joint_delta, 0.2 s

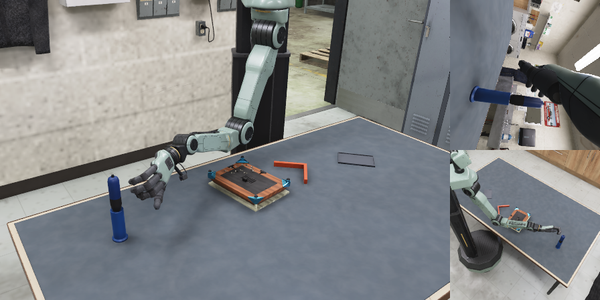R joints 38 24 84 13 -25 -78, 699 -491 143, 35 -88 -33, 92 27 27, 0, tips 79 114 96, 30 97 125, 6 101 133, -17 95 126. Torso joints 537. Base. Camera 1827 -275 836, -89 5 -44, 6 100 1

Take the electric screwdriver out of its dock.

R503550417664514289500t500500500i500500501m500500500r500500500 B500500500
